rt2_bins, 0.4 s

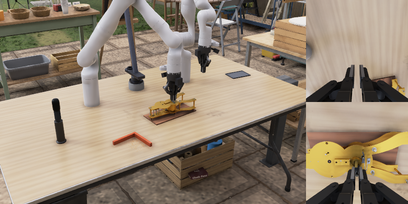R 423 -4 109, 0 0 -100, -6 100 0, 6. L 300 295 171, 0 0 -100, 98 -17 0, 10. Camera 1775 -952 876, -77 47 -44, 52 85 -1

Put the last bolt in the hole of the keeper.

0 128 128 124 128 128 128 254 128 128 128 128 128 128 225
